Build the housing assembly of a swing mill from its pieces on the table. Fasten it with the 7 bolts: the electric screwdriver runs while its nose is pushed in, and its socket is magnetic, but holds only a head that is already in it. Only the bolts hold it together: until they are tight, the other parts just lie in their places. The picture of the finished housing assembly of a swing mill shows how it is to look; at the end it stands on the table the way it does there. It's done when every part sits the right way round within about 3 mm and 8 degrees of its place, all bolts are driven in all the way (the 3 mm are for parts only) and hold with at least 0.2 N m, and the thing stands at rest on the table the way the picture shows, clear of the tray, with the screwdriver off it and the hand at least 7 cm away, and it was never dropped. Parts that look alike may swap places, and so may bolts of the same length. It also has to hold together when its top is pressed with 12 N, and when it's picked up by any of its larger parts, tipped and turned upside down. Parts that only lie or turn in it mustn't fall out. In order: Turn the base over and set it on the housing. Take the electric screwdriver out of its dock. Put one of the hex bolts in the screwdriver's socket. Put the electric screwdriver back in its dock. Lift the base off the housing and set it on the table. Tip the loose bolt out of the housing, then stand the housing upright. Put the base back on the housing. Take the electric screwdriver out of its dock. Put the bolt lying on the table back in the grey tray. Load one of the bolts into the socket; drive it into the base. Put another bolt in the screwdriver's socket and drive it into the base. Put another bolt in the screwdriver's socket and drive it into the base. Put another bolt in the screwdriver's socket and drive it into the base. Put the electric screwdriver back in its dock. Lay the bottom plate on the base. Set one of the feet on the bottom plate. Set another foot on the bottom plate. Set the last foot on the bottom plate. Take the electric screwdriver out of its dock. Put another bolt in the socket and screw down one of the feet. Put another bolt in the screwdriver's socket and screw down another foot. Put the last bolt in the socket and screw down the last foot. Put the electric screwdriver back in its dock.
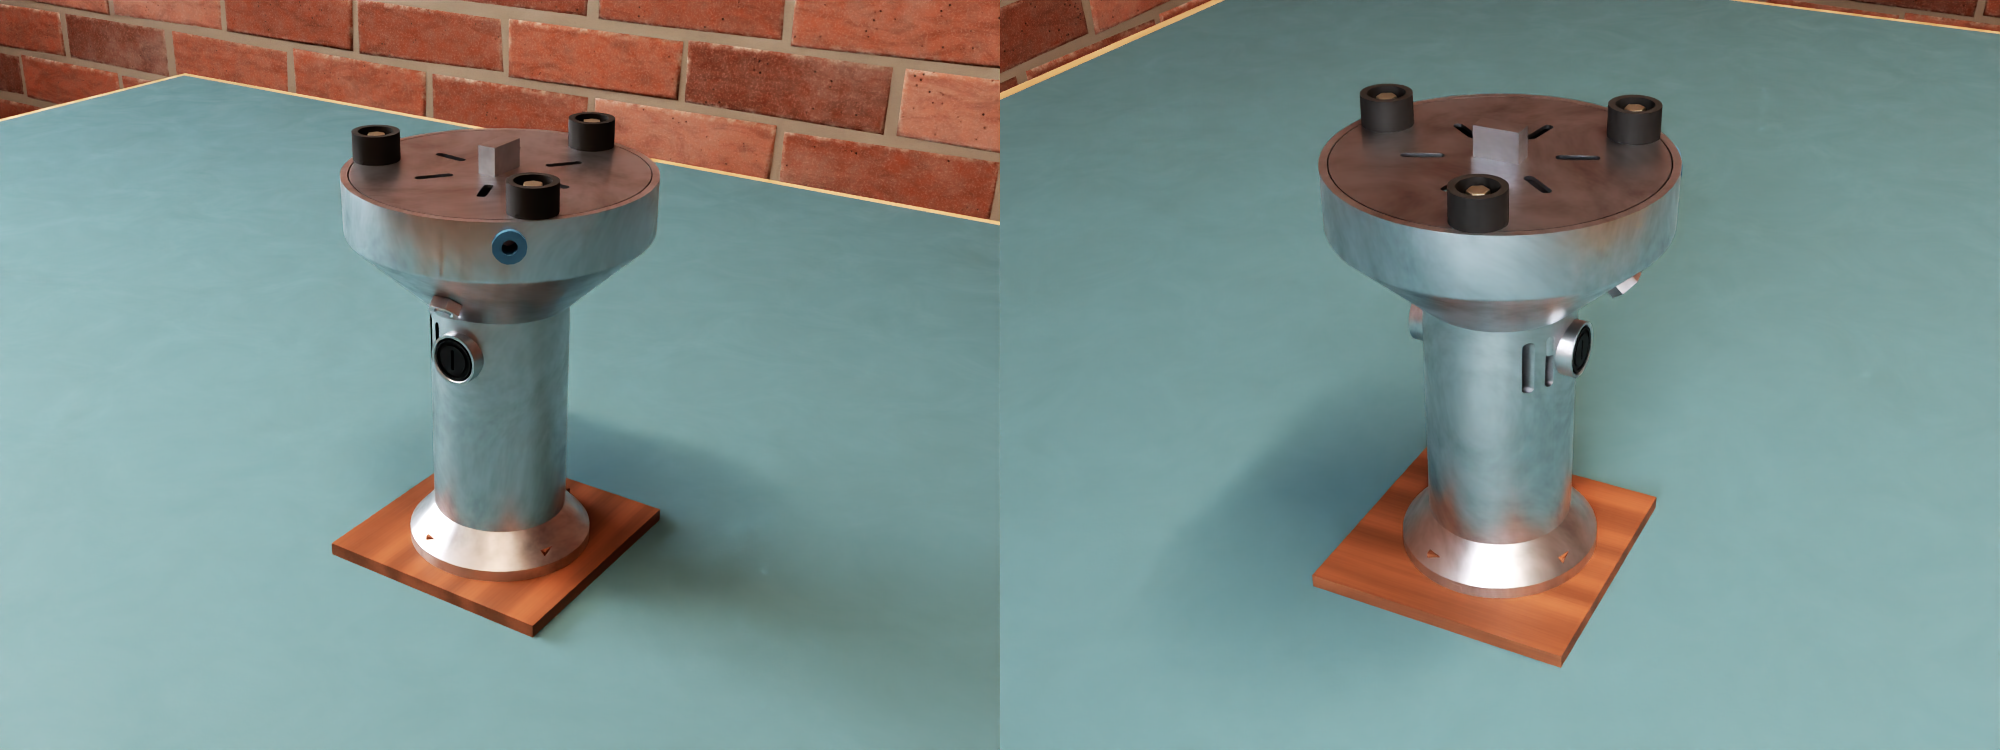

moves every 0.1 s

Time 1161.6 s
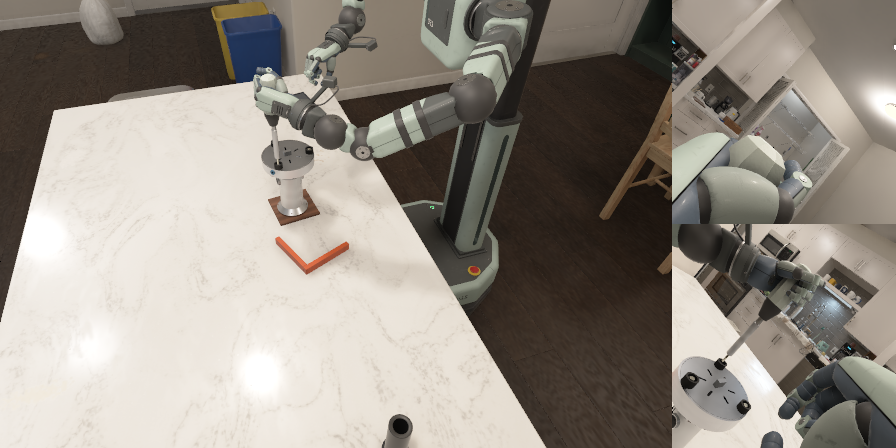C545 R488646519480589458435456438006t515526590i515553592m505536562r492534555e520555593 L460618479466481592591518537000t531447587i517469565m505473562r493477559e565614448

hold
L501499502
L501499502
L501499503
L501500503
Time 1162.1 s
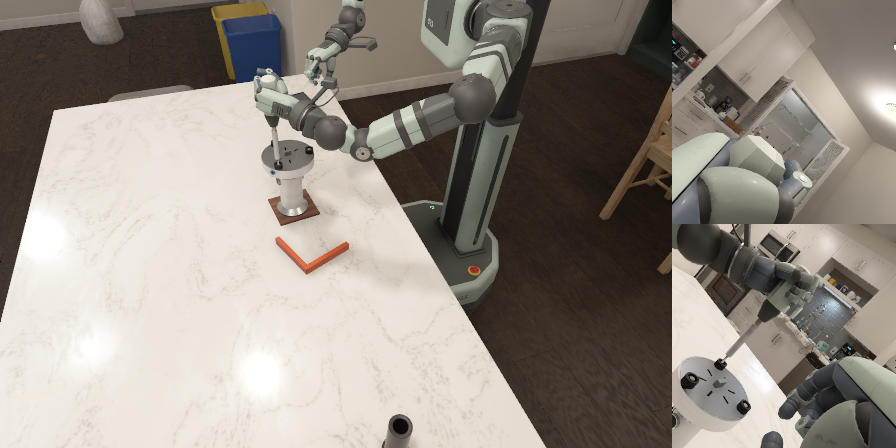C545 R488646519480589458435456438006t515526590i515553592m505536562r492534555e520555593 L460619479466481592591518537000t531447587i517469565m505473562r493477559e565615448

hold
L501500502
L501500502i500494477
L502500502
